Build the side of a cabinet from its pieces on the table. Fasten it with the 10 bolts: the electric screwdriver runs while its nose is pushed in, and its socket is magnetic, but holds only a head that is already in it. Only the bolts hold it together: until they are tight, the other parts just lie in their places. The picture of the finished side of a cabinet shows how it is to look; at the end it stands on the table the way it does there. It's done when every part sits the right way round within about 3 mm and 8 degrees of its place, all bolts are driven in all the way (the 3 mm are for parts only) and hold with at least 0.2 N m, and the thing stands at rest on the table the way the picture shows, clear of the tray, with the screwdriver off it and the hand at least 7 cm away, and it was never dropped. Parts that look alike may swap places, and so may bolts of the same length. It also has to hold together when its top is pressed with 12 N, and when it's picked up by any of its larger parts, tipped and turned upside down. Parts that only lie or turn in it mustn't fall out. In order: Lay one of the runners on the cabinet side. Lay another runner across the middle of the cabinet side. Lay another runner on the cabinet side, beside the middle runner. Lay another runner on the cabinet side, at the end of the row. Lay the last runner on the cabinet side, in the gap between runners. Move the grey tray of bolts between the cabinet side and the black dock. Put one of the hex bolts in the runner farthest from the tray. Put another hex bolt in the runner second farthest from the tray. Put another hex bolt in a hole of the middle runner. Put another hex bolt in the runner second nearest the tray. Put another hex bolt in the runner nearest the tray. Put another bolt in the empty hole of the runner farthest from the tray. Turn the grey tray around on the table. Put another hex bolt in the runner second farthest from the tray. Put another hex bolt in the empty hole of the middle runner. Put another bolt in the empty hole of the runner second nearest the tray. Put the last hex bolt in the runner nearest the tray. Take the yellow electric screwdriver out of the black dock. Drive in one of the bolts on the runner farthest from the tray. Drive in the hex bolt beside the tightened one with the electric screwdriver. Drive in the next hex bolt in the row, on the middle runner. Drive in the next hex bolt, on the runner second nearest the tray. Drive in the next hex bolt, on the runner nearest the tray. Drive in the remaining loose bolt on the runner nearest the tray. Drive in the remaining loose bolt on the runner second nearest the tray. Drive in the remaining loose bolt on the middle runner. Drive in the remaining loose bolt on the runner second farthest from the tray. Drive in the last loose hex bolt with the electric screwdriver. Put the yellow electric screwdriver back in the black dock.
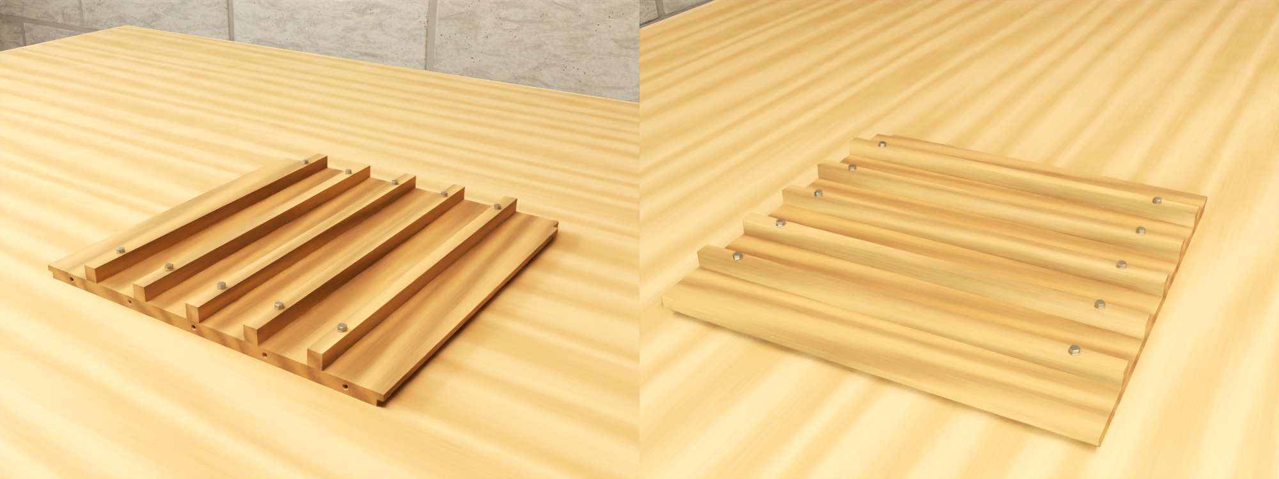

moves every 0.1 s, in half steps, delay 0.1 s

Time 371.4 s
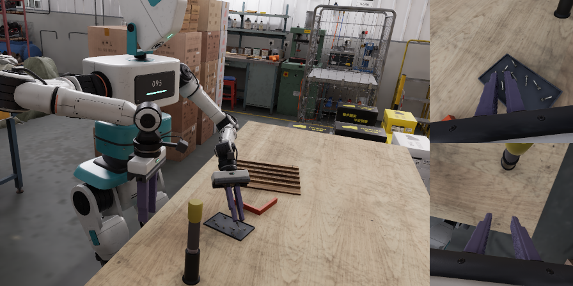C520 R466625452499600500477500403038e392546447 L533659509521564426404500472013e523616633

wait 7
L500502500
L500506500
L500510500
L500510500
L500508500
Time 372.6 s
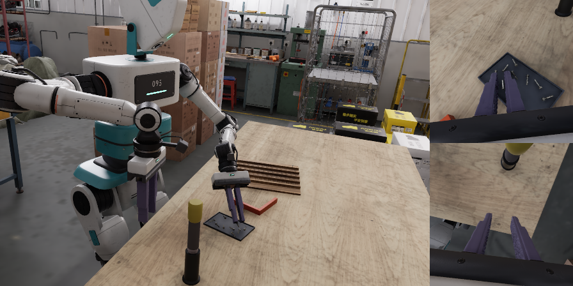C520 R466625452499600500477500403038e392546447 L533661509521564426404500472013e523616633

L500506500
L500504500
L500504500
L500504500
L500504500
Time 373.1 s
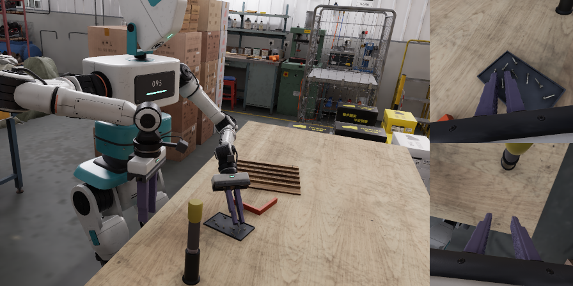C520 R466625452499600500477500403038e392546447 L533662509521564426404500472013e522617633

L500504498
L500504498
L500504500
L500506500
L500508502
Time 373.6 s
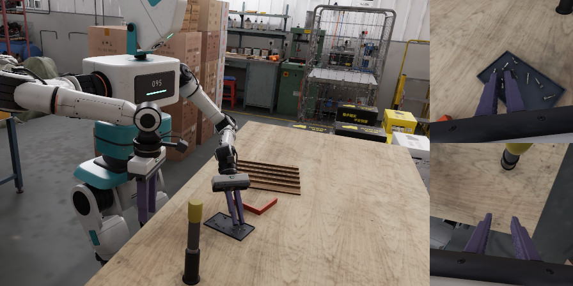C520 R466625452499600500477500403038e392546447 L533663508521564426404500472013e522617633

hold
L500500500500500500500
hold
L502500500
L502500500502500500500
hold
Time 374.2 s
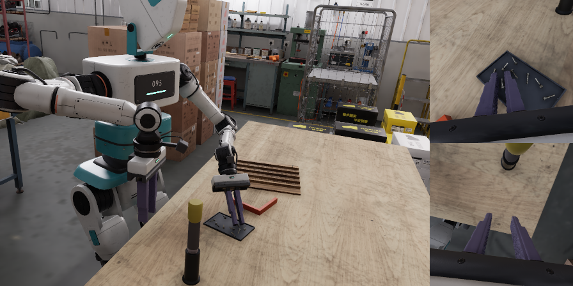C520 R466625452499600500477500403038e392546447 L533663508521564426404500472013e522617633

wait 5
L498502501
L498502501500500500487
hold
hold
L502502500
